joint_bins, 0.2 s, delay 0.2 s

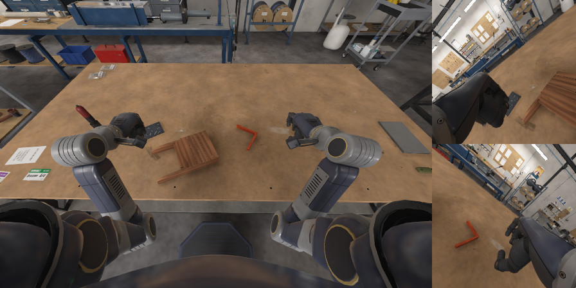R joints 18 16 5 133 18 -94 -12, 446 -270 254, 34 1 -94, 94 0 34, 22, tips 17 21 107, 17 73 108, 6 44 74, -10 40 66, -21 39 60. L joints 28 16 -7 132 19 -93 -10, 448 270 254, 34 0 -94, -94 0 -34, 0, tips 21 -43 82, 17 -49 125, 6 -43 74, -10 -40 66, -22 -39 59. Torso joints 577. Base. Head 0 55. Camera 105 0 667, 57 0 -82, 0 -100 0

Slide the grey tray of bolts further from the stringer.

128 128 128 128 128 128 128 59 128 128 128 128 128 128 128 128 128 128 128 128 128 128 128 127 128 128 122 127 134 127 0 128 128 128 128 128 128 128 128 128 128 128 128 128 128 128 128 128 128 128 128 128
